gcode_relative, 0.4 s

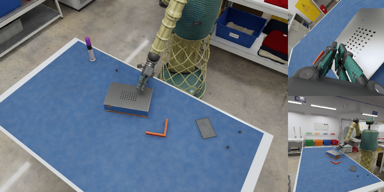R 713 -386 936, 75 -36 -55, -65 -29 -70, 6. Base. Camera 1654 -295 2132, -59 -4 -81, -6 100 -1

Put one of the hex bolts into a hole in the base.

G91 G1 X-32.2 Y-70.4 Z13.0 A-27.5 B3.8 C-1.0 S2.7
